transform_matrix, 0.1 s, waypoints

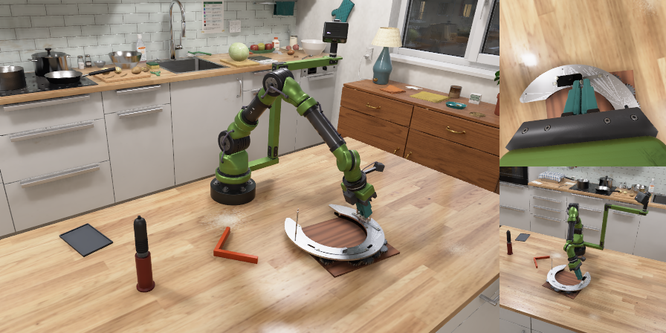R 453 191 84, 10 45 -89, 99 -10 5, 6. Camera 1101 -796 747, -71 56 -42, 61 79 3
matrix: 0.068 0.993 0.095 0.453 0.886 -0.104 0.451 0.191 0.458 0.054 -0.887 0.084; gripper: 0.006

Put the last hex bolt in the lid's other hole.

matrix: 0.069 0.993 0.095 0.455 0.886 -0.105 0.451 0.193 0.458 0.053 -0.887 0.084; gripper: 0.000
